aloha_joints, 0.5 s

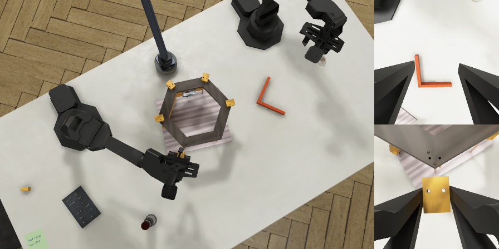R joints 32 26 54 24 103 81, 416 -157 236, -26 30 -92, 70 71 3, 23. L joints 0 -20 102 0 98 -60, 309 469 268, -1 -1 -100, 87 50 -1, 44. Camera 515 -192 1414, -16 10 -98, 50 87 0
[-0.003, -0.349, 1.780, 0.007, 1.719, -1.050, 0.67, 0.554, 0.455, 0.944, 0.410, 1.796, 1.410, 0.35]

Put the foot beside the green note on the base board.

[-0.003, -0.349, 1.780, 0.007, 1.719, -1.050, 0.67, 0.616, 0.443, 1.017, 0.441, 1.728, 1.488, 0.29]
